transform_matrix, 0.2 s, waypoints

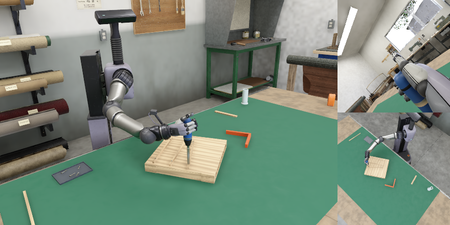R 366 -686 237, 88 44 19, 42 -90 12, 0, tips 58 79 66, 18 42 78, 4 35 74, -9 33 71. Base. Camera 144 -1642 654, 11 92 -37, 99 -14 -4
matrix: -0.222 0.425 0.878 0.366 0.020 -0.898 0.440 -0.686 0.975 0.115 0.191 0.237; gripper: 0.000; thumb: 0.058 0.079 0.066; index: 0.018 0.042 0.078; middle: 0.004 0.035 0.074; ring: -0.009 0.033 0.071
base: 0.000 0.000 0.000

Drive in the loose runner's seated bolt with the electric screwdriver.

matrix: -0.212 0.417 0.884 0.366 0.018 -0.902 0.431 -0.688 0.977 0.107 0.184 0.248; thumb: 0.054 0.080 0.067; index: 0.018 0.039 0.072; middle: 0.004 0.035 0.066; ring: -0.009 0.033 0.065
